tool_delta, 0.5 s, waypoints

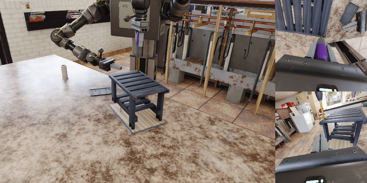R -99 440 1221, 86 9 -50, -50 0 -86, 2. L 16 262 1125, -1 100 -1, -42 0 91, 32. Base. Camera 624, 1 44 90, 100 -3 0

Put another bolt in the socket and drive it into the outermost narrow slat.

R500500500500500500498 L500500503499500500468 B500500500
